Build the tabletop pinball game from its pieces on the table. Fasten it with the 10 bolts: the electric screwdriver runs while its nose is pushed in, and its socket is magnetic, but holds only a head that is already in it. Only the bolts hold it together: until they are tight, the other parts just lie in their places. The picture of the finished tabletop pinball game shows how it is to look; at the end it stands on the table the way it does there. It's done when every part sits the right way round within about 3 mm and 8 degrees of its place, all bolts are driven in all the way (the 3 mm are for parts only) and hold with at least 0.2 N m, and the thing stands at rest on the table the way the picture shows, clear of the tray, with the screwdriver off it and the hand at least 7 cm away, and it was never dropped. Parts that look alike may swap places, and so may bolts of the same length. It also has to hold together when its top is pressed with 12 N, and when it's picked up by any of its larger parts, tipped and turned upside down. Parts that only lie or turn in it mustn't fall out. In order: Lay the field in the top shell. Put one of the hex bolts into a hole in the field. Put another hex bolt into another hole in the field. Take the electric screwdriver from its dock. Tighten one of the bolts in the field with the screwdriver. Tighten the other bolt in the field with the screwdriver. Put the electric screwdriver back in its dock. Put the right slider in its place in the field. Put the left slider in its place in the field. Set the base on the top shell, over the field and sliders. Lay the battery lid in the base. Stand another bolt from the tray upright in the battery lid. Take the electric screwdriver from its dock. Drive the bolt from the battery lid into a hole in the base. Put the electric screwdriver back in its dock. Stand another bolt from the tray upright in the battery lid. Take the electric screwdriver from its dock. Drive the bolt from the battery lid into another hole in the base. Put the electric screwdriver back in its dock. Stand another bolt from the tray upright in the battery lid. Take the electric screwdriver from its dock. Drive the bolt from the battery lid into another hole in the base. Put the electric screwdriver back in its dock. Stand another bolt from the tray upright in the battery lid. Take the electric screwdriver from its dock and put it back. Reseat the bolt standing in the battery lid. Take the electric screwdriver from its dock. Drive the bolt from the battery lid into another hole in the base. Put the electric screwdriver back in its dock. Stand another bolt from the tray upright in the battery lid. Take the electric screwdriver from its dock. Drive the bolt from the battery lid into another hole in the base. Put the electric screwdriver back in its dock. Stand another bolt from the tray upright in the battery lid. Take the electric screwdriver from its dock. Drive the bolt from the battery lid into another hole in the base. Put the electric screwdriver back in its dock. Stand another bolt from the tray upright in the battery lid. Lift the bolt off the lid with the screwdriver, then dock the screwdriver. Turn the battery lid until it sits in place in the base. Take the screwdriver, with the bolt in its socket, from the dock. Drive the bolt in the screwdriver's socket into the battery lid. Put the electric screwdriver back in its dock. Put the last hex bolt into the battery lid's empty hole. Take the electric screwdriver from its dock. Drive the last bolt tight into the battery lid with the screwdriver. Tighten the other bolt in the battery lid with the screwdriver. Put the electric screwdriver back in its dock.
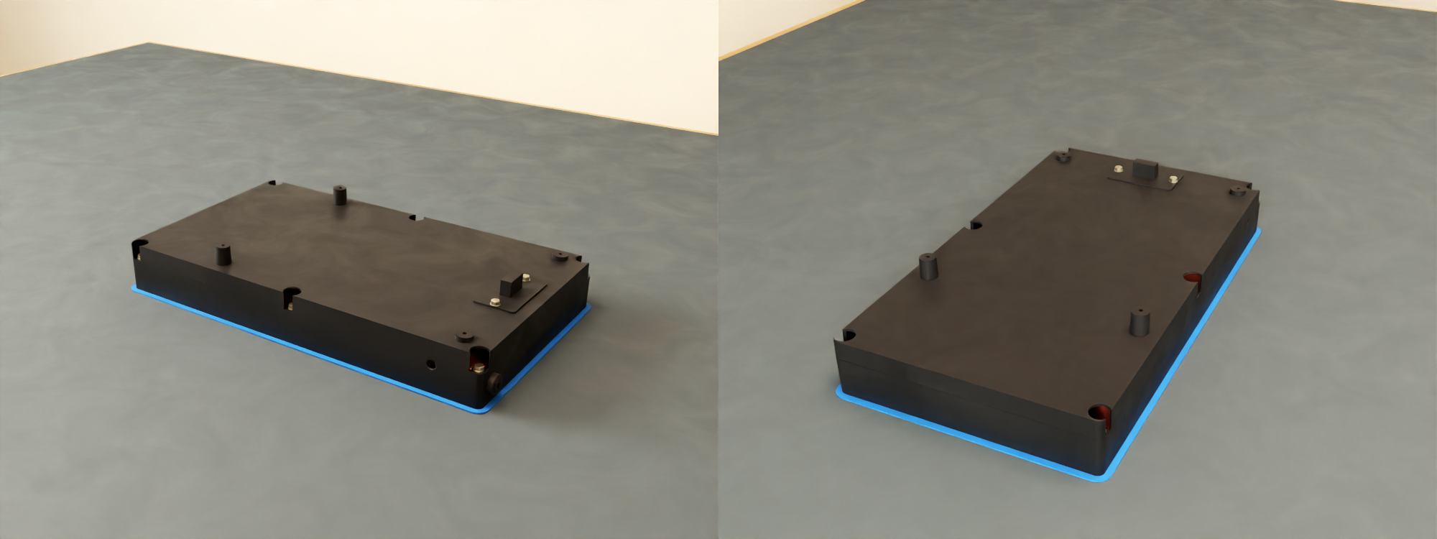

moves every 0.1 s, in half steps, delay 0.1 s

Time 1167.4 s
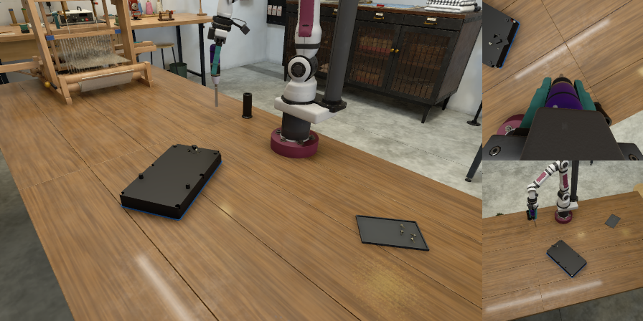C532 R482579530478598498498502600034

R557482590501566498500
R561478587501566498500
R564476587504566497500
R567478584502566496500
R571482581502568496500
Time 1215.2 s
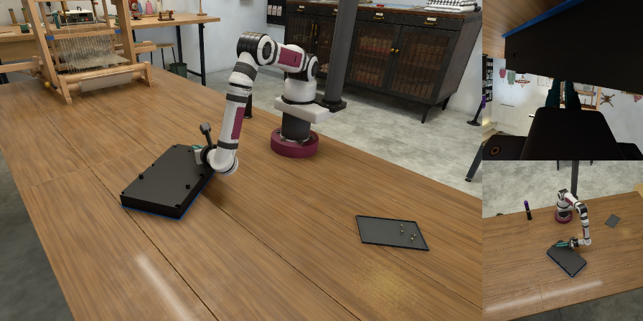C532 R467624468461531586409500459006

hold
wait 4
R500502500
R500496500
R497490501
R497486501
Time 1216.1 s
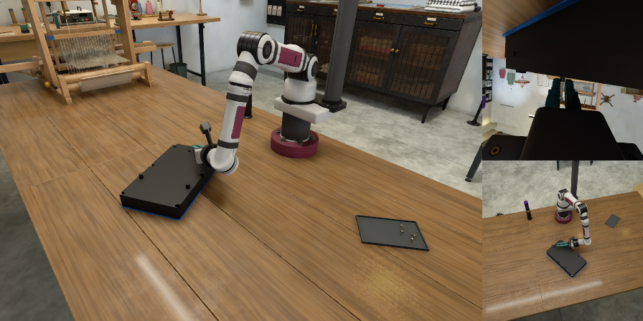C532 R468624468461532586409500459006

R498484499
hold
hold
hold
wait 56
R502504501
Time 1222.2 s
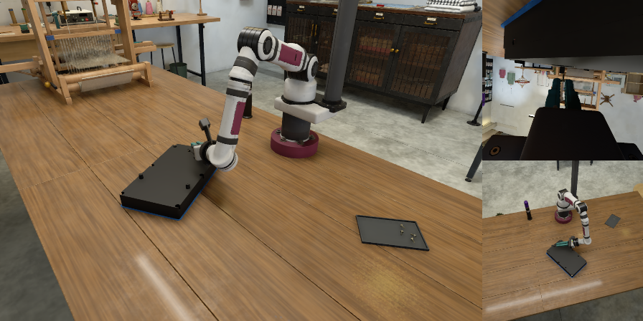C532 R467621468461532586409500459006

R503510504
R503512504
R501510503
R502508501
R500506500
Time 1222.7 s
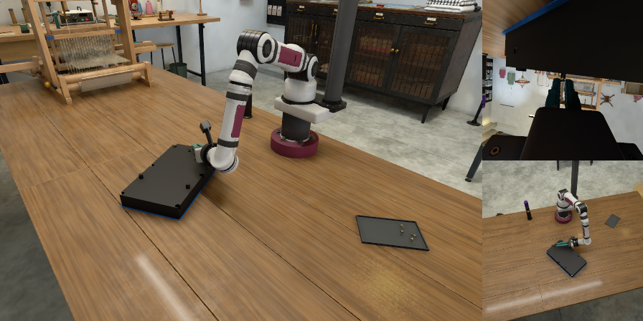C532 R468624469461532586409500459006

hold
R498502499
R501502498
hold
R503500499
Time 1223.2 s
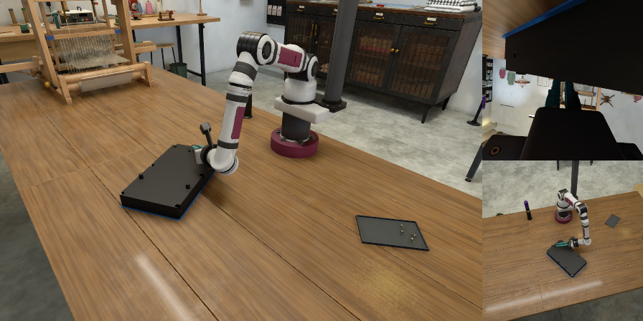C532 R468625468461532586409500459006

R502500501
R499500502
R496500503
R497500501
R499500497
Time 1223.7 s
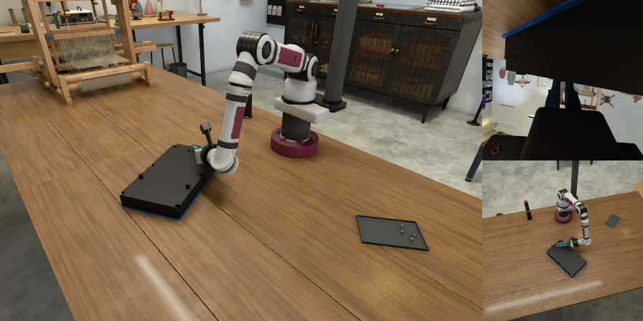C532 R467625469461532586409500459006

hold
R500502500
R502502501
hold
hold
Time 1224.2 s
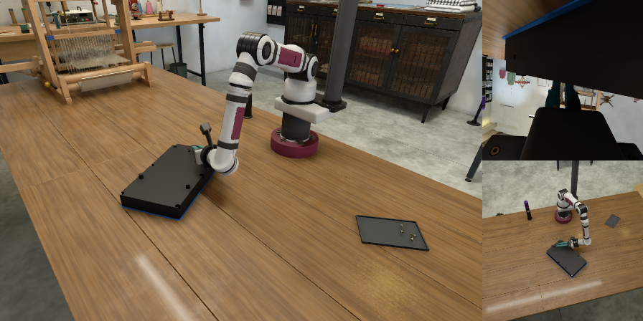C532 R468625469461532586409500459006

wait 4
R500502500
R497502501
R497502501
R500502500
R500502500
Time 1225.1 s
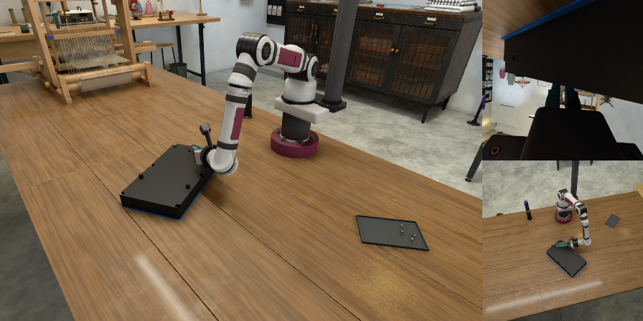C532 R467625469461532586409500459006

hold
hold
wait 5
R500500500500500500514
R500500500500500500504
hold
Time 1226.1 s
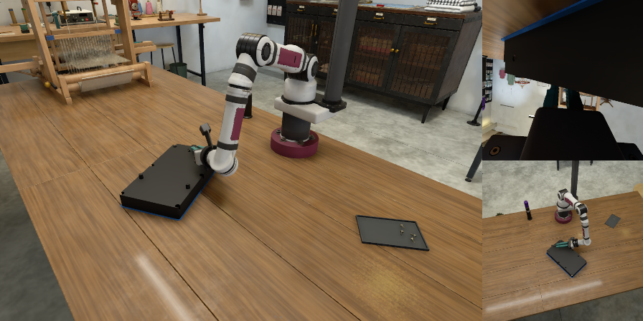C532 R467625469461532586409500459017

hold
hold
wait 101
R503496495
R508488484
R511472479500502500500
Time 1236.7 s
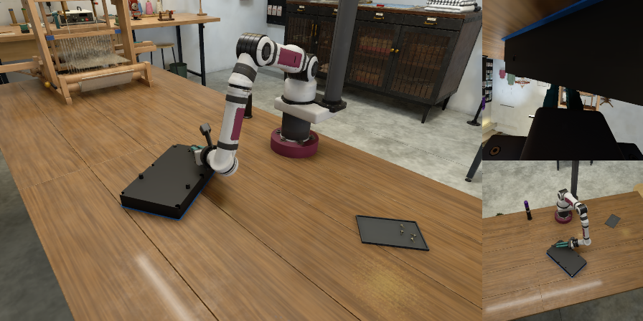C532 R468625468461532586409500459010

R510448485497504501500
R510440503492514503540
R513448531483534507540
R516458551476552512540
R518462557474558516528
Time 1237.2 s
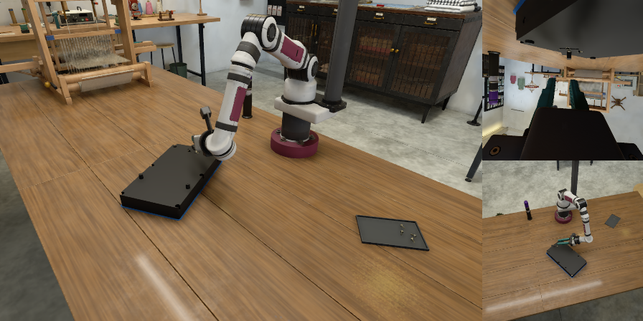C532 R471613468471538588405495471028

R522464558473558518500
R526466563474558520500
R529468566476560521500
R529468566476560521500
R529470566477558522500
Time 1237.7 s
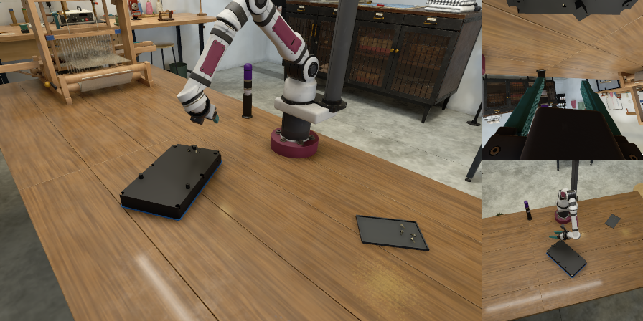C532 R477603485509559580406478527056

R530470569479558523500
R533468571481558524500
R536468570483558525500
R538470567485558528500
R538472567487560529500
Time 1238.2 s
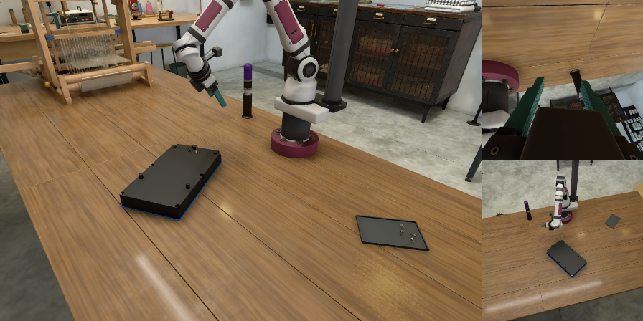C532 R486595504530579554441471575056

R538474567488558528500
R537476568490558529500
R537480568492558529500
R540482570493558530500
R543484569497558532500
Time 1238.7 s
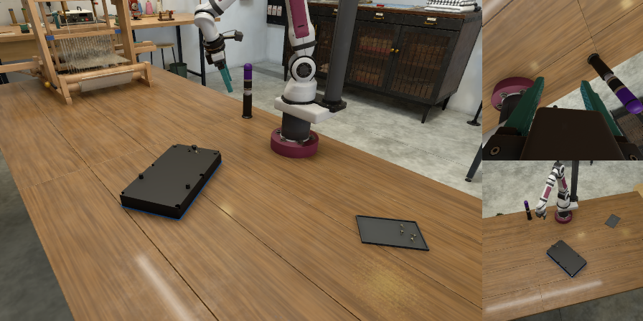C532 R497589522528593526498474596056

R544488572500558531500
R543494574500558531500
R540496575501558532500
R540498575504558531500
R542502576505558530500
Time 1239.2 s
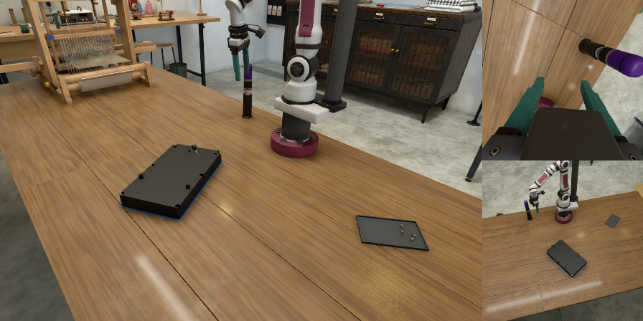C532 R509586541507599512555487582056

R538510576507552526500
R528522573507544522500
R512534565506530514500
R494544555505514507500
R486550545
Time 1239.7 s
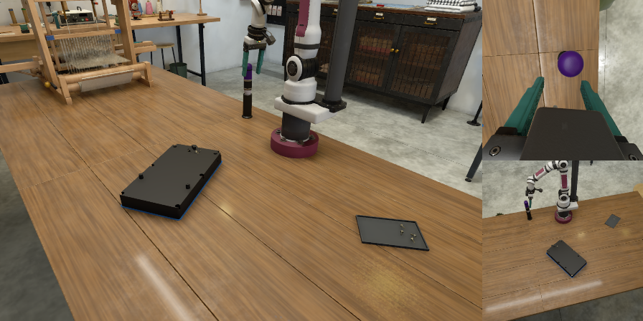C532 R517591560489598515586502551056

R487548529
R490542520
R493536514
R495526509
R498512504
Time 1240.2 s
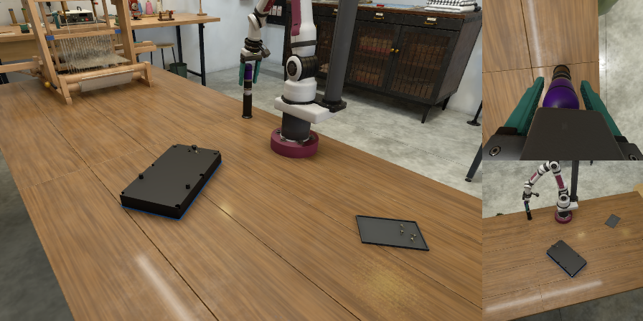C532 R514603568489598517587502550056

R500504500500500500460
R500500500500500500460
R500500500500500500460
R500500500500500500460
R500500500500500500460
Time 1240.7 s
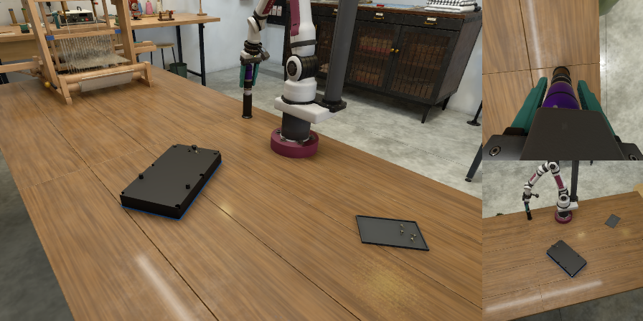C532 R513605568489598517587501550039

hold
hold
hold
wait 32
R502496501
R500484500
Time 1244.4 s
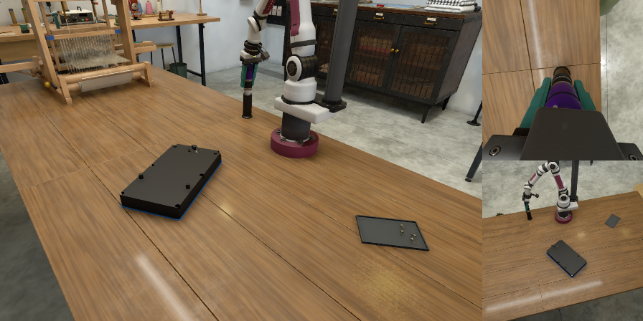C532 R513605568488598517587502550034

R500464500
R500440500
R500424500
R499418502
R497418501
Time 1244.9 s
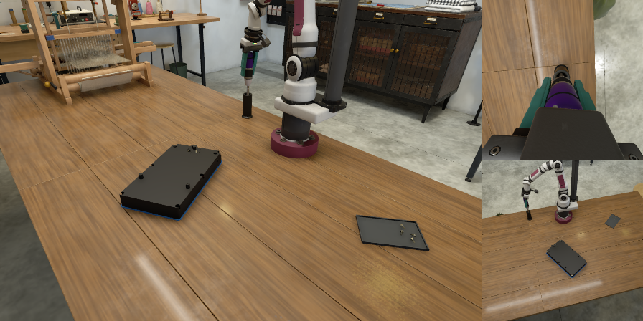C532 R513591568489598517587501550034

R497426501
R496434500
R490442493500492500500
R479454480500480500500
R455478461500460500500
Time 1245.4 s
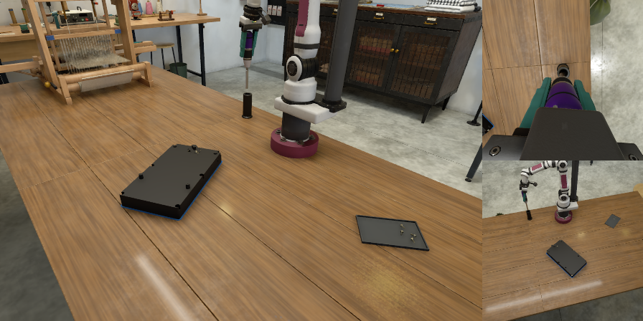C532 R512573566488598517584501554034

R434498441500444500500
R429508428500438500500
R433512421499436502500
R436514418496436503500
R438514414496436503500
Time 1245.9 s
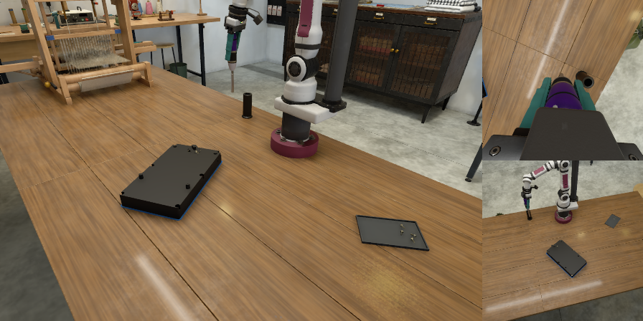C532 R494573549482598510546500589034

R443510410497436501500
R450508409497438501500
R454510406497438501500
R455514403497438501500
R459512405496438503500
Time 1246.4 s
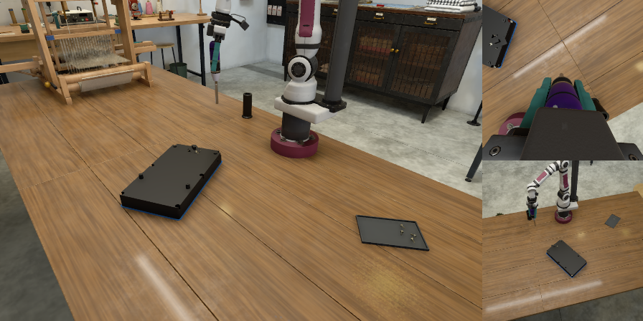C532 R479577525481598498489500599034

R465510406496438503500
R471510407497438501500
R475510404497438501500
R478510403497440501500
R483508401497440501500
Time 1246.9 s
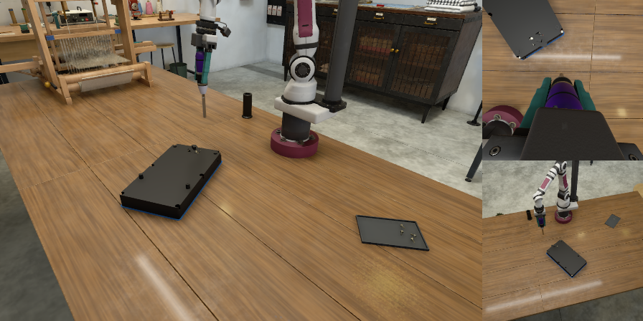C532 R470581499485598487437501577034

R489512400497438501500
R492514402497438501500
R495512405497442501500
R497510413497448501500
R499518441497466501500
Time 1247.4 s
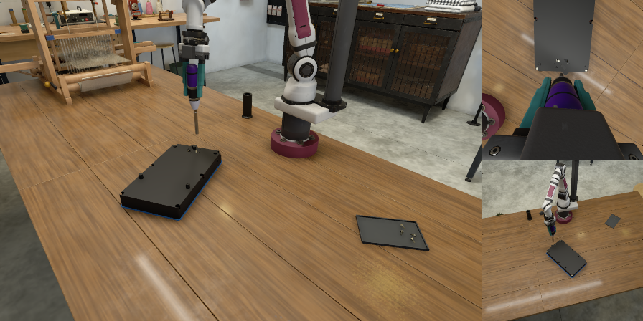C532 R467584473495598482405501532034

R499522470497484501500
R501514489
hold
hold
R500498500
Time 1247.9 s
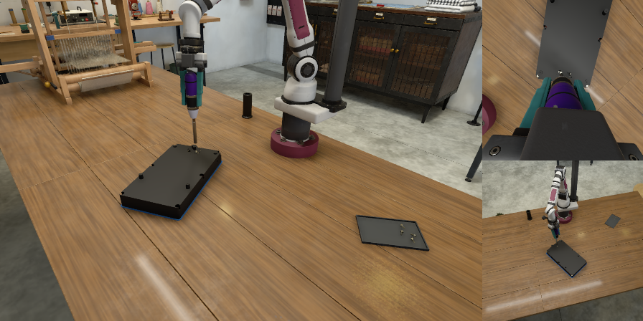C532 R467588466497598480402501521034

hold
R500498500500498500500
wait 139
R500502500
R501514498
R504526497
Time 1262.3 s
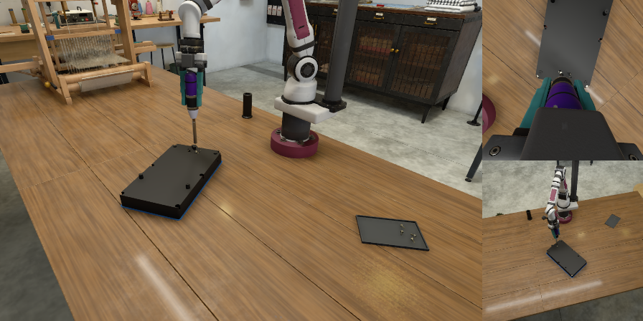C532 R467588466497598480402501520034

R504526497
R501520498
R500512500
R500506500
R500504500
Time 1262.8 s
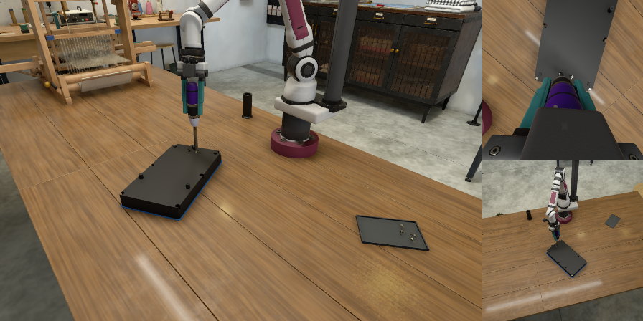C532 R468595466497598480402501520034

R500504500
R500502500
hold
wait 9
R500502500500498500500
R500502500500480500500
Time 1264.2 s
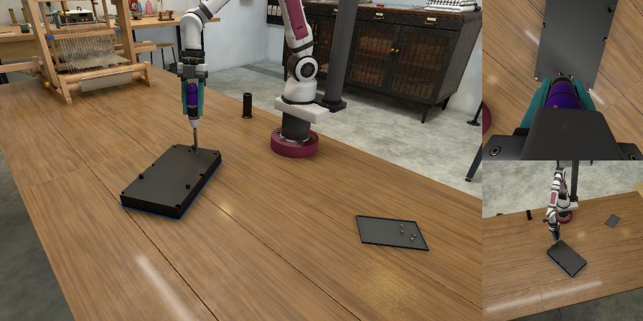C532 R468595466497598480402501520034

R502502501500458500500
R502502501500446500500
R502502501500450500500
R500500500500486500500
R497498501500530500500
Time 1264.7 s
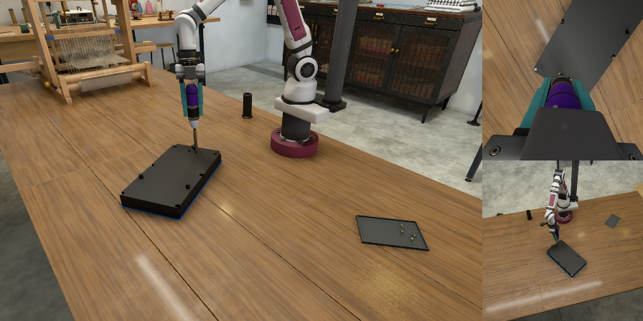C532 R468596466505598480401501484034

R496496500500550500500
R498496499500554500500
R498498499500556500500
R497498501500554500500
R496498503500554500500
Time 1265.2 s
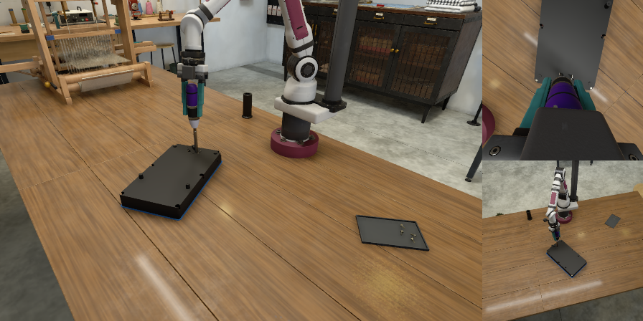C532 R467596466495598480405501531034

R496498503500550500500
R499496502500514500500
R502496501500470500500
R503498499500448500500
R503498499500448500500
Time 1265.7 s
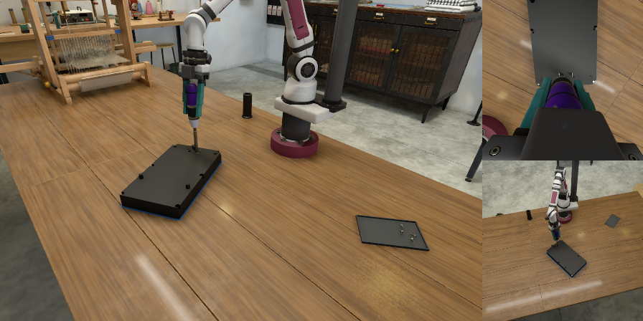C532 R467596466493598481408501540034

R503498499500466500500
hold
R500498500
hold
hold
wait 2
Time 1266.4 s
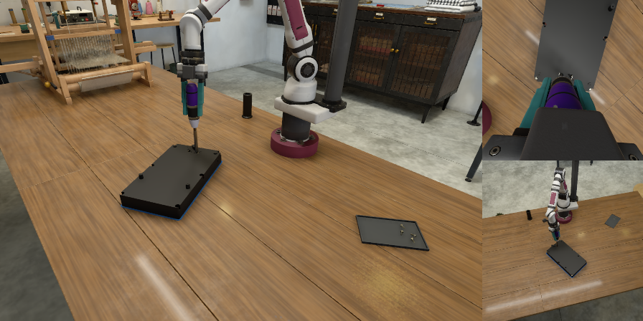C532 R468596466497598480402501521034

hold
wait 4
R500494500
R502488501
R502482501
R500476500
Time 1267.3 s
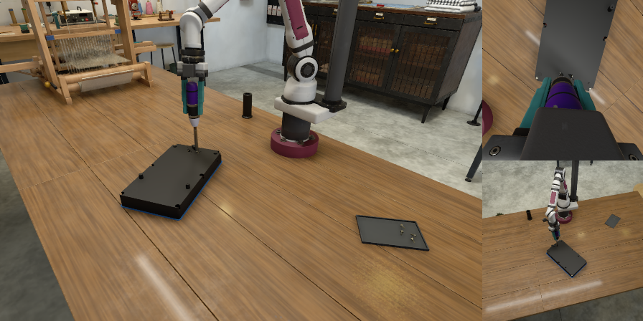C532 R468594466497598480402501521034

R500472500
R500472500
R498478499
hold
hold
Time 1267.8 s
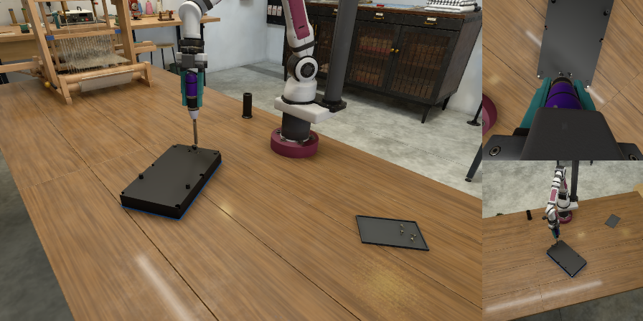C532 R468588466497598480402501521034

hold
hold
hold
hold
hold
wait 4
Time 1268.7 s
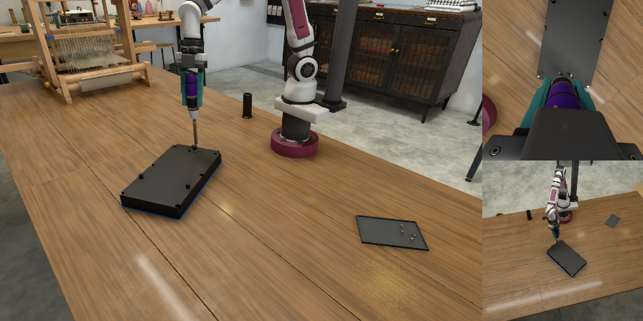C532 R468588466497598480402501521034

hold
hold
hold
hold
hold
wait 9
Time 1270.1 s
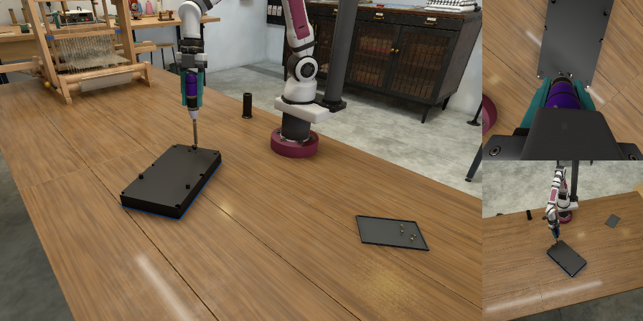C532 R468588466497598480402501521034

hold
hold
hold
hold
hold
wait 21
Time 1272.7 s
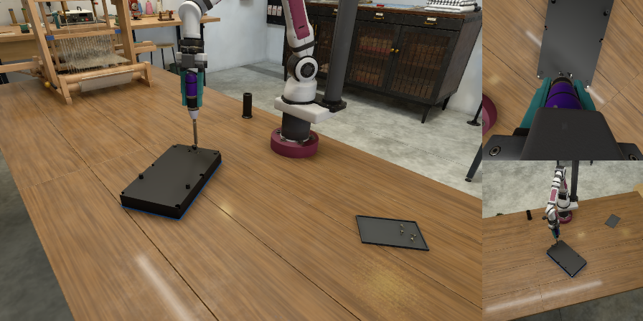C532 R468588466497598480402501521034

hold
hold
hold
hold
hold
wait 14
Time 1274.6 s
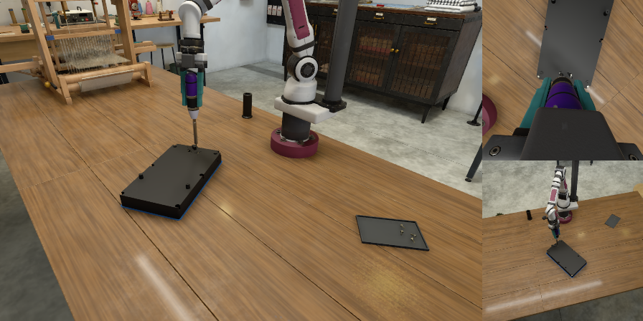C532 R468588466497598480402501521034

hold
hold
hold
hold
hold
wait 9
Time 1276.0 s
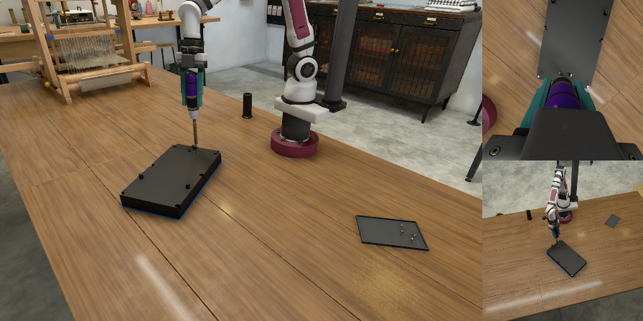C532 R468588466497598480402501521034

hold
hold
hold
hold
hold
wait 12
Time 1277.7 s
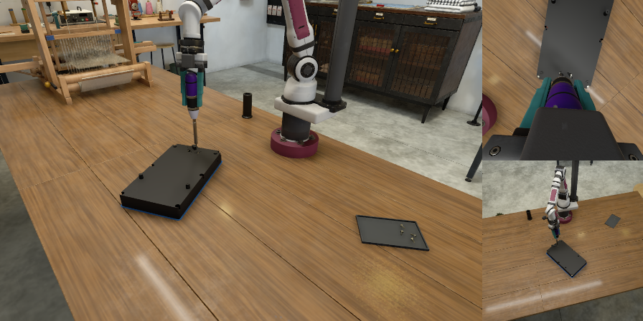C532 R468588466497598480402501521034

hold
hold
hold
hold
hold
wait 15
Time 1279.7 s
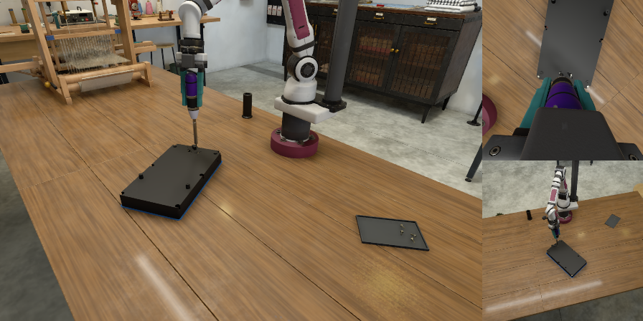C532 R468588466497598480402501521034

hold
hold
hold
hold
hold
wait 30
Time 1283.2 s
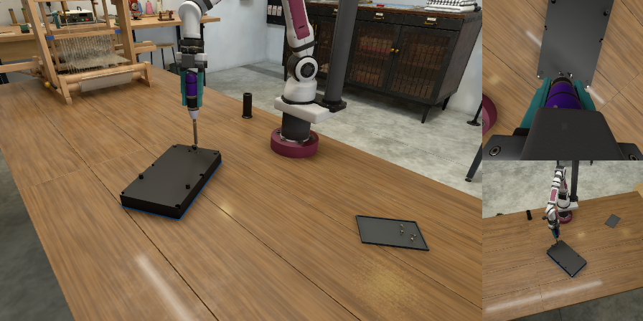C532 R468588466497598480402501521034

hold
hold
hold
hold
hold
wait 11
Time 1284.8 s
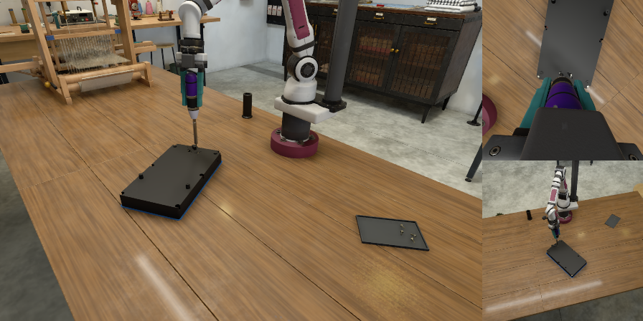C532 R468588466497598480402501521034

hold
hold
hold
hold
hold
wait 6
